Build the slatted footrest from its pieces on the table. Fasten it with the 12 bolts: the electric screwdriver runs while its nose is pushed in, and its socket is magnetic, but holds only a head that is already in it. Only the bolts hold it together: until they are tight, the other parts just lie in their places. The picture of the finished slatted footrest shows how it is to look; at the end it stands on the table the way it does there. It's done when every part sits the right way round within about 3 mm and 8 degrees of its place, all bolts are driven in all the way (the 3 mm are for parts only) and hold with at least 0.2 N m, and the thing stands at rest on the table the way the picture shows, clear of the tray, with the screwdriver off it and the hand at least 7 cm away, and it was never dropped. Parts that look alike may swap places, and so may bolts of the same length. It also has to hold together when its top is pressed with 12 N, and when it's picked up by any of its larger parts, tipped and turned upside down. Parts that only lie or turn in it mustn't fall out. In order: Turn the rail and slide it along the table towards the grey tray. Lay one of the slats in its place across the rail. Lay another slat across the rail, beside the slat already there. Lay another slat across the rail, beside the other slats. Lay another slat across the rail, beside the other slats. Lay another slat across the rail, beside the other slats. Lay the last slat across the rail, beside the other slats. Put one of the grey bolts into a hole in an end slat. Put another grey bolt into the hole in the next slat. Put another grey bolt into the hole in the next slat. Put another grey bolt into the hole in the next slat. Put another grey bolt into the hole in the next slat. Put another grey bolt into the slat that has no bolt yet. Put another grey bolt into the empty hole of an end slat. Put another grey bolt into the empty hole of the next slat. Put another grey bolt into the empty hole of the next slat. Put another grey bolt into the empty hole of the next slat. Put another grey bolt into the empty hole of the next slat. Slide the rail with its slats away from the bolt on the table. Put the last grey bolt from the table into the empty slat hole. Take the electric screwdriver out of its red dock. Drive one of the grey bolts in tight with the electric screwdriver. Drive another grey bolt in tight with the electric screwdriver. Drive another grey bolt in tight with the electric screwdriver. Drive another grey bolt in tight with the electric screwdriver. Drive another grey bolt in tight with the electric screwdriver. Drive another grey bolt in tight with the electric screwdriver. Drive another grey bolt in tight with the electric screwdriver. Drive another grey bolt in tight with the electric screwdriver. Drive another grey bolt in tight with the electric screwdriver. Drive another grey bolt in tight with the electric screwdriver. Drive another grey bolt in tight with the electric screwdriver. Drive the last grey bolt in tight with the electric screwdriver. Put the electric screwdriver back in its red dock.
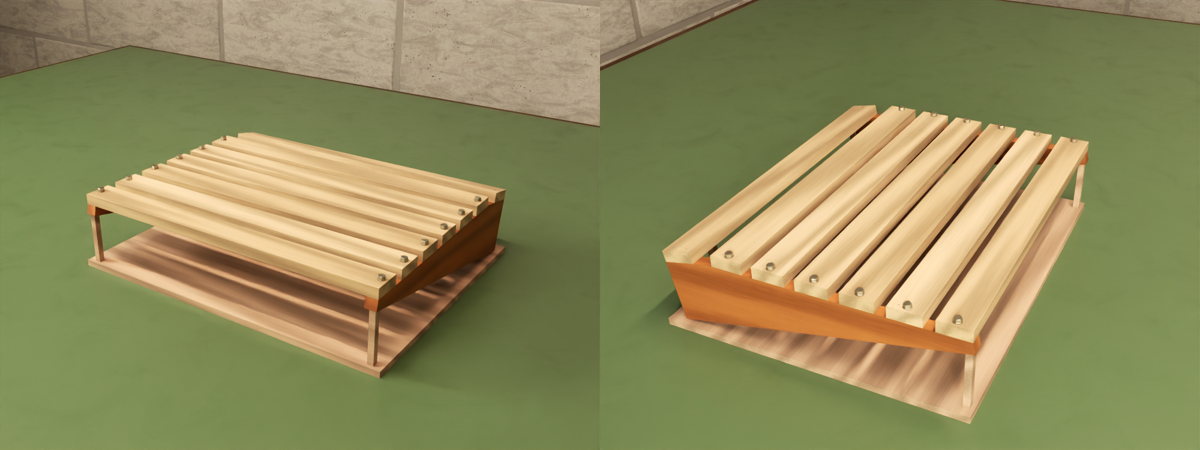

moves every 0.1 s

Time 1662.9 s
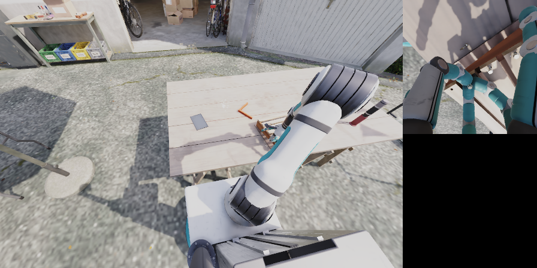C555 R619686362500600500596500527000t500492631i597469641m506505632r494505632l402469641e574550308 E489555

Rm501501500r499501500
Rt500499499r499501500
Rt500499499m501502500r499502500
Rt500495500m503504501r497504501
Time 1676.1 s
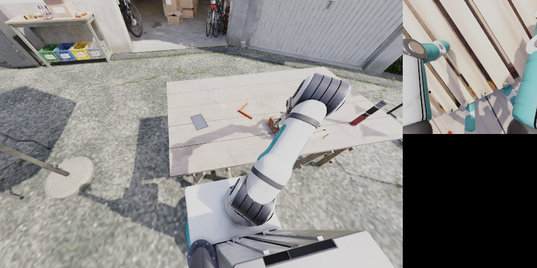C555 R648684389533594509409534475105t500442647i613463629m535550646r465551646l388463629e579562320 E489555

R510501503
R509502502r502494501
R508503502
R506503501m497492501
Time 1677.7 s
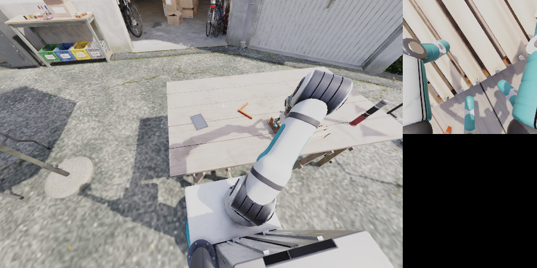C555 R644680388535593509410536475099t500442647i613463629m534547646r466546647l388463629e576558318 E489555

R499475499
R499478499
R500483499
R500490499
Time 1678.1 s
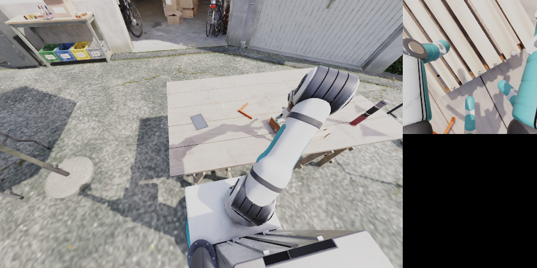C555 R644672388535593509410536475100t500442647i613463629m534547646r466547647l388463629e574554315 E489555

hold
hold
hold
hold
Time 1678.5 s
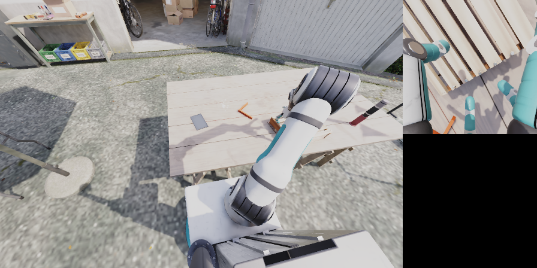C555 R644671388535593509410536475100t500442647i613463629m534547646r466547647l388463629e574554314 E489555

hold
hold
hold
hold
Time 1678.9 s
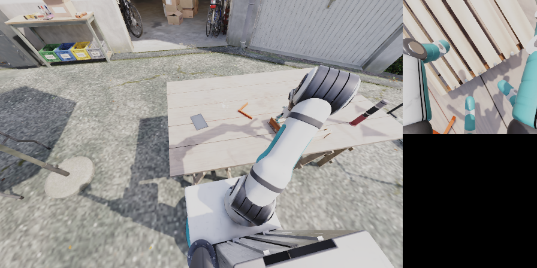C555 R644671388535593509410536475100t500442647i613463629m534547646r466547647l388463629e574554314 E489555

hold
hold
hold
hold
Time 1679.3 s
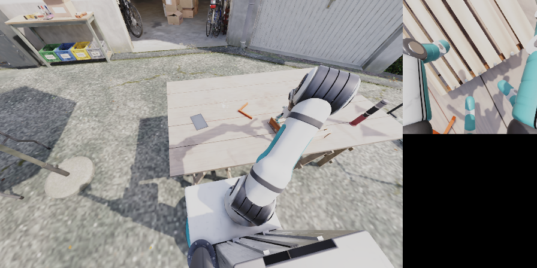C555 R644671388535593509410536475100t500442647i613463629m534547646r466547647l388463629e574554314 E489555

hold
hold
hold
hold
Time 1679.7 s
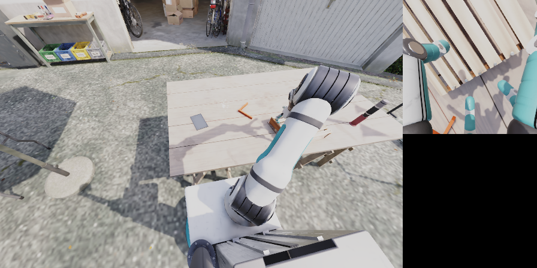C555 R644671388535593509410536475100t500442647i613463629m534547646r466547647l388463629e574554314 E489555

hold
hold
hold
hold
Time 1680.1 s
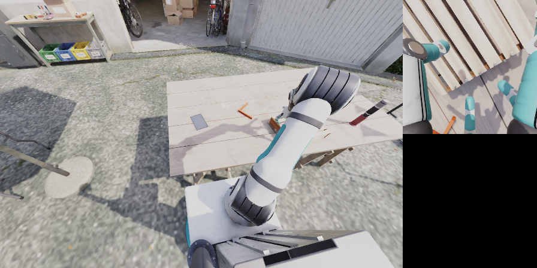C555 R644671388535593509410536475100t500442647i613463629m534547646r466547647l388463629e574554314 E489555

hold
hold
hold
hold
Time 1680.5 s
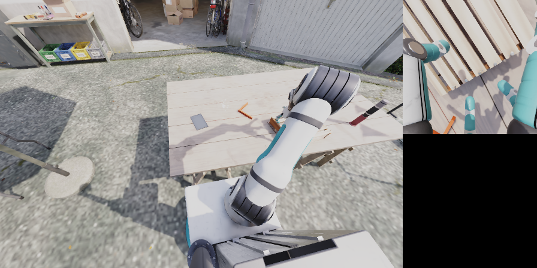C555 R644671388535593509410536475100t500442647i613463629m534547646r466547647l388463629e574554314 E489555

hold
hold
hold
hold
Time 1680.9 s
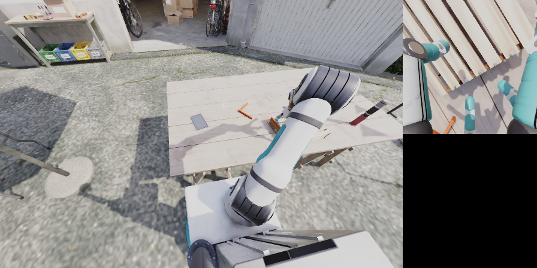C555 R644671388535593509410536475100t500442647i613463629m534547646r466547647l388463629e574554314 E489555

hold
hold
hold
hold
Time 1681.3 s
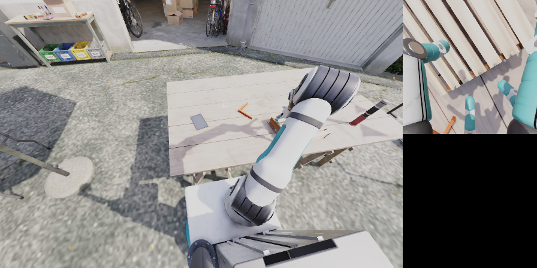C555 R644671388535593509410536475100t500442647i613463629m534547646r466547647l388463629e574554314 E489555

hold
hold
Rm501501500
Rt500495501m504505501r497505501
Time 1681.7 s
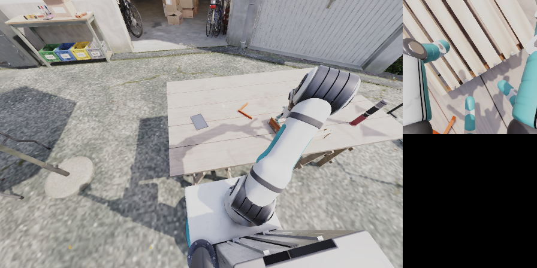C555 R644671388535593509410536475100t500442647i613463629m534547646r466547647l388463629e574554314 E489555

Rt500484502m510513502r490513502
Rt500476501m513517501r487517501
Rt500475499m513517500r487517500
Rt500486499m508511499r492511499
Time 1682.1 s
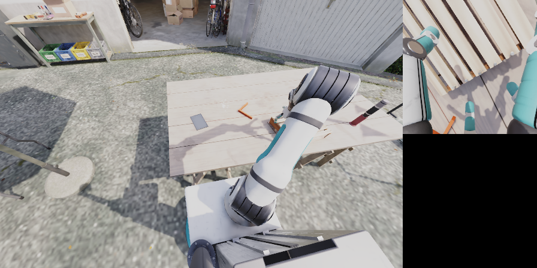C555 R644671388535593509410536475144t500418648i613463629m546564648r454563649l388463629e574554314 E489555

Rt500494499r495507499
Rt500498499m504505498r496505498
Rt500497499m503504499
Rt500497499
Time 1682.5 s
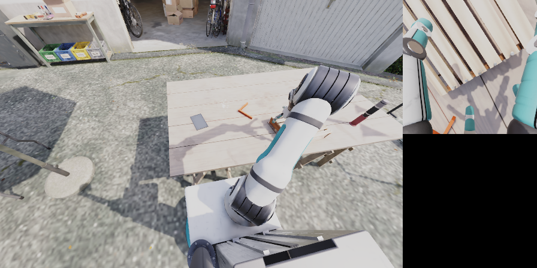C555 R644671388535593509410536475158t500412647i613463629m551570647r448571647l388463629e574554314 E489555

Rt500499500
Rr500501500
hold
R499498498t500502500m499499500r502498500
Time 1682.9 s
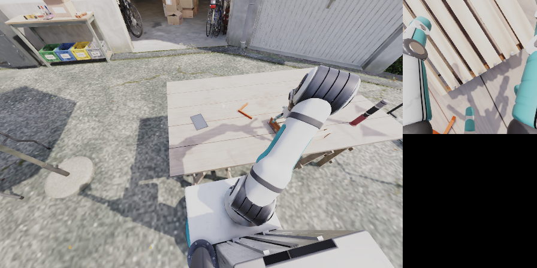C555 R644671388535593509410536475158t500410647i613463629m553573647r447573646l388463629e574554314 E489555

R498498498502505501500t500505500m497496500r504495500
R496498497504511502500t500508500m495493500r505493500
R494499495506519504500t500510500m494492500r506492500
R492499494508527505500t500510500m494492500r506492500
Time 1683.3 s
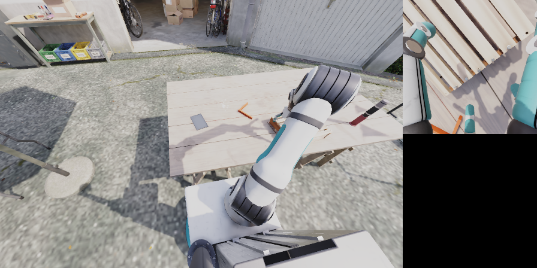C555 R642671387533594509406534491146t500418647i613463629m548565647r453565647l388463629e573553314 E489555

R490499492511535506500t500508500m494492500r506491500
R488499491513541507500t500506500m493491500r506491500
R488499490513544507500t500505500m493491500r507491500
R488499490512544507500t500506500m493491500r507491500
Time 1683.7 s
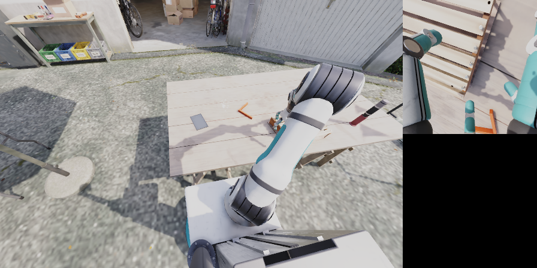C555 R638671384529595508416522549123t500428647i613463629m540555647r460555647l388463629e572551312 E489555

R487498490511544507500t500507500m494491500r507491500
R487498489511544507500t500508500m494491500r507490500
R487499489511544507500t500508500m493491500r507490500
R488499490510545507500t500508500m493491500r507490500
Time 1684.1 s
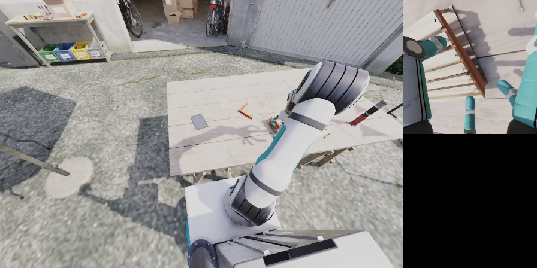C555 R632671380524597506462504593099t500437647i613463629m533545647r469543647l388463629e570548310 E489555

R487499490509545507500t500508499m493490499r507491497
R487499490509545506500t500508500m493490495r507491494
R487498490509545506500t500509500m493490491r507491490
R487498490508545506500t500510500m494491489r506491489
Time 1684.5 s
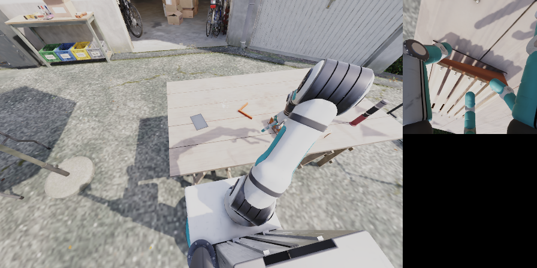C555 R627671376519598505528490595072t500447647i613463629m524532642r477532641l388463629e568546307 E489555

R488499489507545506500t500511497m494492490r506491491
R487500490506545506500t500511493m494492494r506492495
R487500490506545506500t500511490m494492497r506491498
R487500490506546505500t500510489m494492499r506491500
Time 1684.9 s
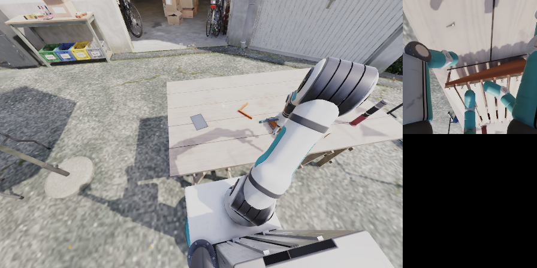C555 R621671372514599503582486556046t500462640i613463629m516522633r485521632l388463629e567544305 E489555

R488499489505546505500t500510492m494491500r507491500
R488499490504546505500t500510496m496494500r503496500
R488501490503546505500t500508499m497496500r503496500
R488503490503545505500t500507500m497497500
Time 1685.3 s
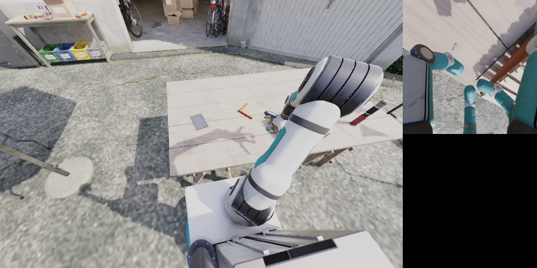C555 R616671368509600501599491491025t500474633i613463629m511515633r490514633l388463629e565543304 E489555

R487508490503545504500t500505500
R487514490502545504500t500506500
R488524490501544504500t500505500
R489531490501542504500t500505500
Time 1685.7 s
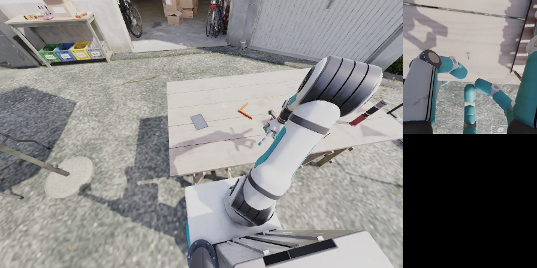C555 R610678364504600500573497431017t500481633i613463629m509513633r491512633l388463629e566544305 E489555

R490534492500537503500t500501499i499500501m499499499r501499499
R492531493500530502500t500502498i495502504m498497498r502498498l504501504
R494524495500521501500t500502500i500500501m500499500r500500499l499500500
R497516497501513501500i501500499m501500500r499501500
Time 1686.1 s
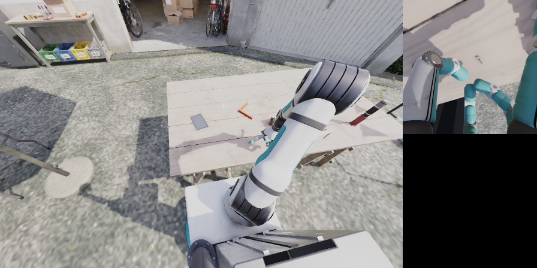C555 R607690362501600499538499408014t500483632i610464631m508511632r492511632l389464630e570549310 E489555

R498508498501506501500m501501501r499501501
R499502499500502500500
R500499499
hold
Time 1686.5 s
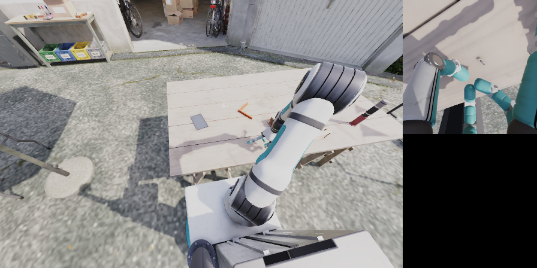C555 R606693362500600499530499405014t500485633i612464629m509512633r491512633l388464631e571550311 E489555

Rl498499498
hold
hold
Rl500500499
hold
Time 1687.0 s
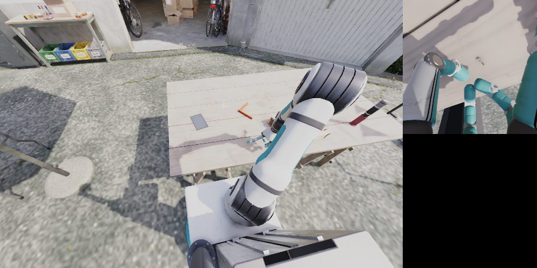C555 R607693361500600499530499405014t500485633i612464629m509512633r491512633l387463629e571550311 E489555

hold
hold
Rl500500501
hold
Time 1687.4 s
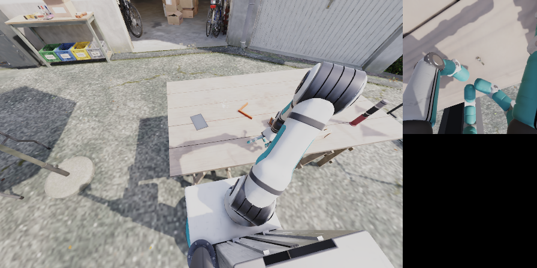C555 R607693361500600499530499405014t500485633i612464629m509512633r491512633l387463629e571550311 E489555

Rl500500501
hold
hold
Rl499500499
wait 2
Rl498499498
hold
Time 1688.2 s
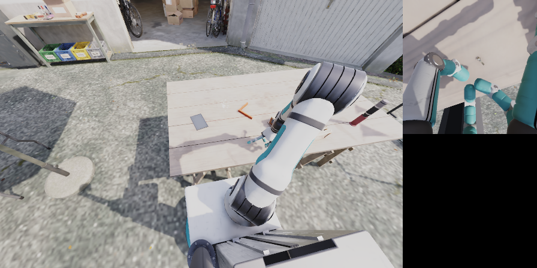C555 R607693361500600499530499405014t500485633i612464629m509512633r491512633l389464631e571550311 E489555

hold
hold
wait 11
R500500499t500498500m501502500r499502500
R504506500500499500500m502503500
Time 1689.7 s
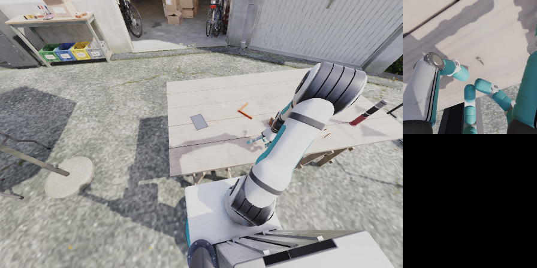C555 R607693361500600499530499405015t500484633i612464629m509512633r491512633l387463629e571550311 E489555

R509513501t500498500
R512519502500498500500m501501500r499501500
R511520502
R507516501501499500500
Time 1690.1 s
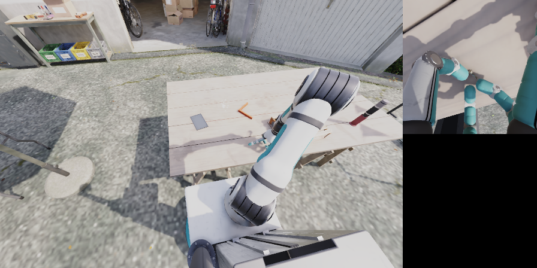C555 R611701362500600499532499405019t500483633i612464629m510514633r490514633l387463629e575555315 E489555

R502509500
R500503499
hold
hold
hold
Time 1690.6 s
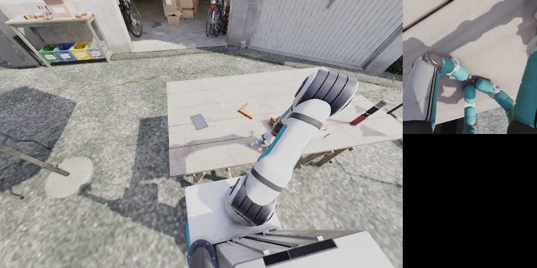C555 R612703363500600499533500405019t500483633i612464629m510514633r490514633l387463629e577557316 E489555

hold
R499500500
R499502500
R500504500
R500505500
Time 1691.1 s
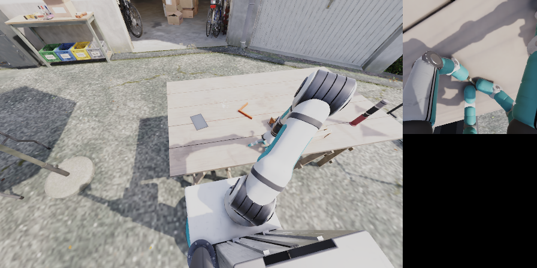C555 R612705363500600500533500405019t500483633i612464629m510514633r490514633l387463629e577557317 E489555

R499504500
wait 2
Rt500501501m499499501r500499501
R499503499t500504501m497497501r502496501
hold
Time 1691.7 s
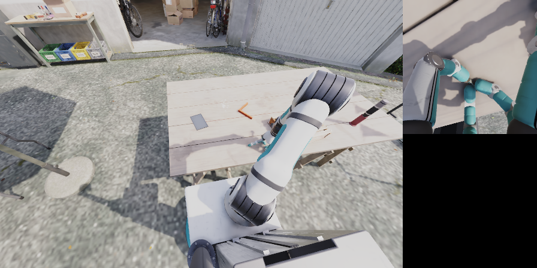C555 R612705364500600500533500405014t500486632i612464629m508512632r491512632l387463629e577558317 E489555

Rt500499500m501500500r500500501
Rt500502499i499500501m499498499r501499499l501501501
Rt500504498i495501504m498497498r502497498l504501504
R499503499t500505498i494502505m497496498r503496498l507502506
